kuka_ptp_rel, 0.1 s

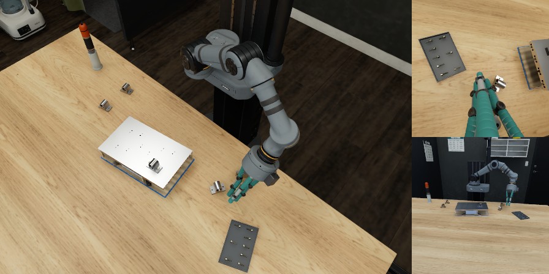R joints -6 -70 49 79 -57 70 35, 471 408 72, 51 -14 -85, 57 -68 46, 16. Torso joints 660. Base. Camera 864 641 1080, -42 -38 -83, -67 74 0

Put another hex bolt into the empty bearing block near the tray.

PTP_REL {A1 0.65, A2 2.08, A3 -1.05, A4 0.13, A5 5.13, A6 -4.40, A7 -10.20}
GRIP(16.9)
